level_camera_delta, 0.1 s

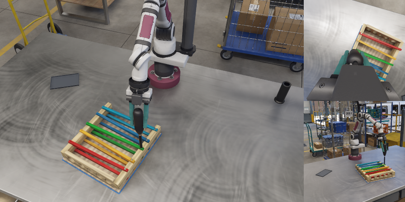R -63 764 608, -6 95 -30, -98 1 21, 35. Camera 1741, -2 73 68, 100 2 0

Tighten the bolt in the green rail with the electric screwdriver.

R500503500500500500465
